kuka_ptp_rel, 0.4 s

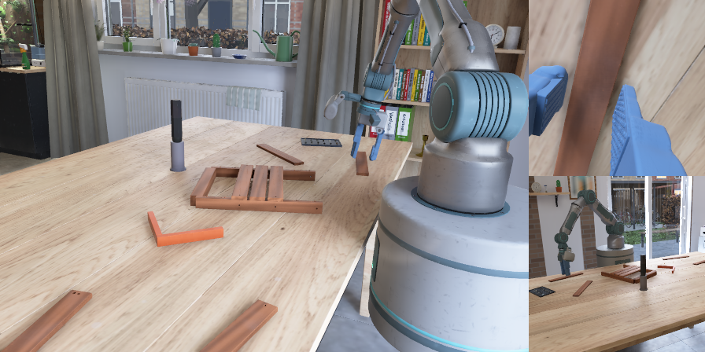R joints 63 45 95 14 38 2, 332 -517 32, 16 4 -99, 96 23 16, 42. Torso joints 117. Base. Camera 63 860 405, 37 -87 -32, -91 -40 3

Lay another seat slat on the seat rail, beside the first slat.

PTP_REL {A1 0.03, A2 0.73, A3 0.05, A4 0.26, A5 -0.75, A6 -0.36}
